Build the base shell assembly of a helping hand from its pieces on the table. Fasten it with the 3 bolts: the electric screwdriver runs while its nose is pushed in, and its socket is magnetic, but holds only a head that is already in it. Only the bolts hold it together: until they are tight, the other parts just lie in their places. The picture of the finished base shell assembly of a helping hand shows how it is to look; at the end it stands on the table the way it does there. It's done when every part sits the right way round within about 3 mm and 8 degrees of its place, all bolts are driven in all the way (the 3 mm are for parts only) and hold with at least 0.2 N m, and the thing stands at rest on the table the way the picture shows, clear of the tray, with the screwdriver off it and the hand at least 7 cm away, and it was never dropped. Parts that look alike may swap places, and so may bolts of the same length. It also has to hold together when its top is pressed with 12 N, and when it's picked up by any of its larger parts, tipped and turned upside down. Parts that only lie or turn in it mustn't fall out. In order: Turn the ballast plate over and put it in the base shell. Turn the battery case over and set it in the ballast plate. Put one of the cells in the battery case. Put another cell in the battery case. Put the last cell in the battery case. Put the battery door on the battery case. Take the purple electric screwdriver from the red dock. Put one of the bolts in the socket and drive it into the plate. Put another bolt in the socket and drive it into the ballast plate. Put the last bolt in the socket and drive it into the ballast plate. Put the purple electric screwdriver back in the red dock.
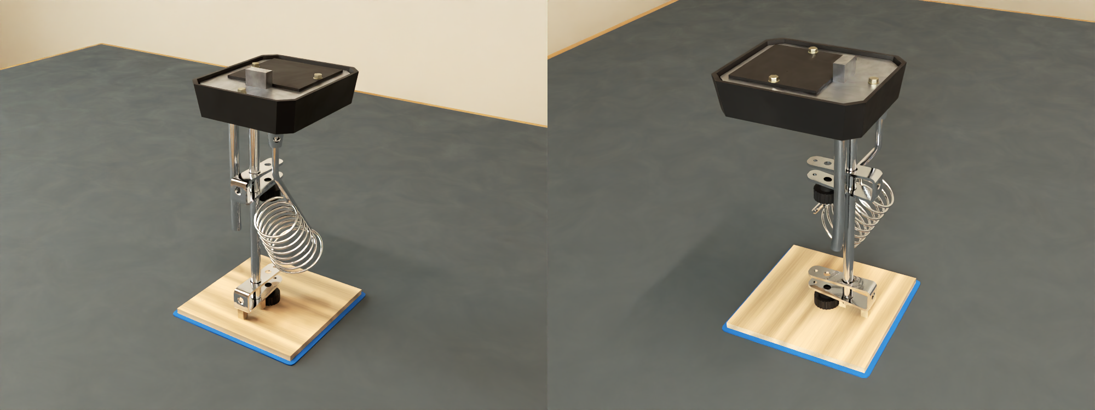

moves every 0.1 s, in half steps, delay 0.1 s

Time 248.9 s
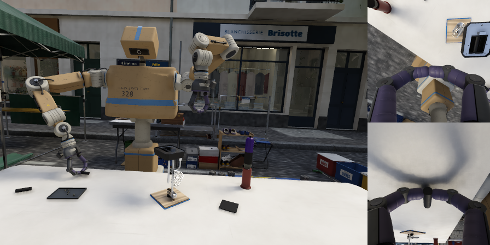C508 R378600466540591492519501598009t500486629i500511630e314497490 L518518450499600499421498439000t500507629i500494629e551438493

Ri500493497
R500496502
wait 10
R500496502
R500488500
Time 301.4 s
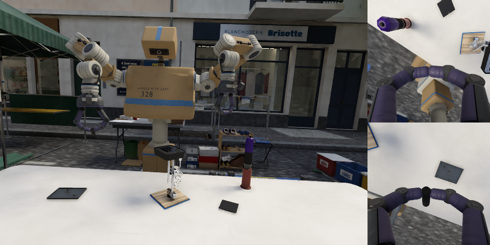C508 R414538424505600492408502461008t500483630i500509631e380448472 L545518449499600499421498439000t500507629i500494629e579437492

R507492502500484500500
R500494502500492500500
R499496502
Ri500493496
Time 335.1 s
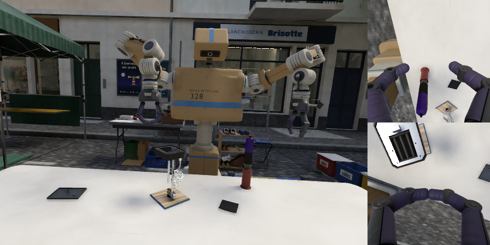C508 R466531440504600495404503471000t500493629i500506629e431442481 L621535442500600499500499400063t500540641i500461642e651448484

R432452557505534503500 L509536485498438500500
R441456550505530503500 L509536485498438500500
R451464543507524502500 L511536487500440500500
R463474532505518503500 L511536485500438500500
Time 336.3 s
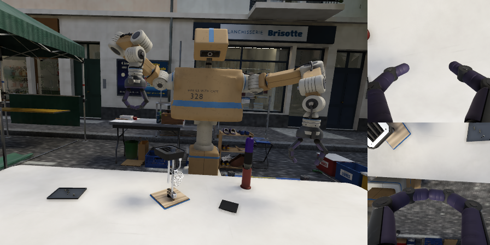C508 R448518454501600499400501501000t500493629i500506629e416438498 L628562432501600500599499487063t500540641i500461642e649467475

L509536487498440500500
L509536487500438500500e484528486
L509536485500436498500
L509536485498438499500
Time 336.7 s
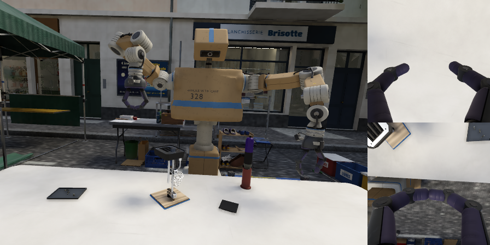C508 R448518454501600499400501501000t500493629i500506629e416438498 L630570428501600501594499533063t500540641i500461642e647474472

L511536485498438500500
L511536487500438500500
L511536487500438500500
L510532489498444500500
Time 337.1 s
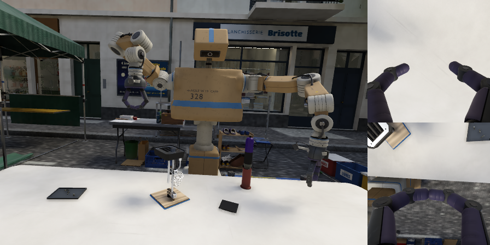C508 R448518454501600499400501501000t500493629i500506629e416438498 L632579425501600502568498573063t500540641i500461642e644481470

L508526492498454499500
L504518493498466499500
L501510498500478500500
L500504500500490500500
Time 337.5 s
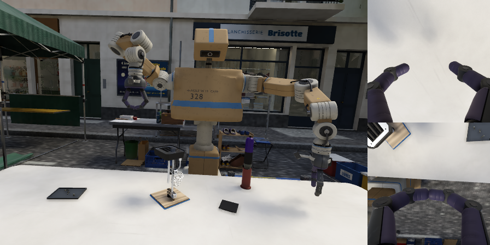C508 R448518454501600499400501501000t500493629i500506629e416438498 L633585422501600501542499591063t500540641i500461642e641488468

hold
hold
L501496504
hold
hold
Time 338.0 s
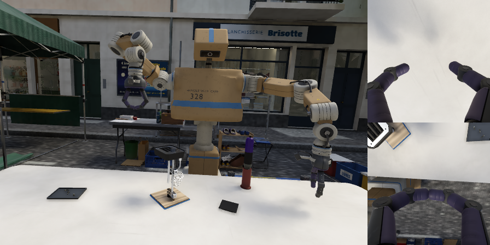C508 R448518454501600499400501501000t500493629i500506629e416438498 L633585422501600501540499592063t500540641i500461642e640489468

B500499500
B501494500
B502485500
B503474500
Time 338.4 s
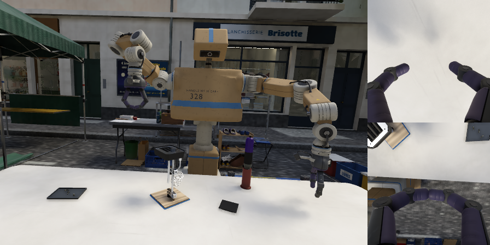C508 R446518454501600499400501501000t500493629i500506629e415438498 L632586422500600501540499592063t500540641i500461642e639489468

B504465500
B506456500
B507449500
B507442501
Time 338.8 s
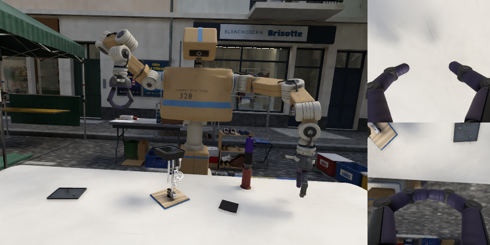C508 R429518453501600499400501501000t500493629i500506629e400438497 L614585420500600501540499592063t500540641i500461642e624489467

B507437501
B508434500
B508434500
B508435500
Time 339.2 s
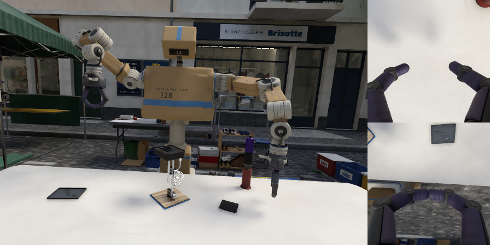C508 R401518450501600499400501501000t500493629i500506629e373438494 L586585418501600501540499592063t500540641i500461642e597489464

B508437500
B508440500
B507446500
B505453500
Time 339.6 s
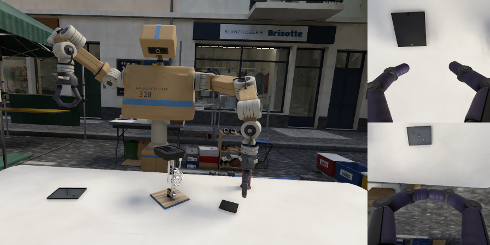C508 R374519447501600499400501501000t500493629i500506629e345438491 L559585415501600501540499592063t500540641i500461642e569489462

B505460500
B504470500
B502480500
B501491501
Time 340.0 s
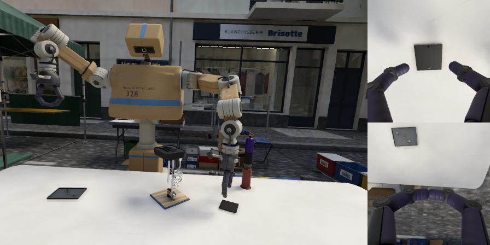C508 R357519446501600499400501501000t500493629i500506629e326438490 L543585414501600501540498592063t500540641i500461642e550489460

hold
hold
hold
hold
